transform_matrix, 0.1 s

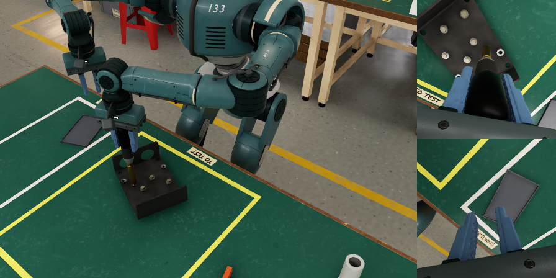R 386 -198 196, 0 -1 -100, 86 -50 0, 24. L 478 40 172, 0 0 -100, 33 -94 1, 36. Base. Camera 961 697 867, -59 -47 -65, -62 79 -1
right matrix: 0.502 0.865 -0.003 0.386 0.865 -0.502 -0.008 -0.198 -0.008 0.002 -1.000 0.196; gripper: 0.024
left matrix: 0.943 0.333 0.002 0.478 0.333 -0.943 -0.005 0.040 0.000 0.005 -1.000 0.172; gripper: 0.036
base: 0.000 0.000 0.000

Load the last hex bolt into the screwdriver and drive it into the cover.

right matrix: 0.502 0.865 -0.003 0.386 0.865 -0.502 -0.008 -0.198 -0.008 0.001 -1.000 0.196
left matrix: 0.943 0.333 -0.001 0.478 0.333 -0.943 -0.002 0.041 -0.001 0.002 -1.000 0.167; gripper: 0.000
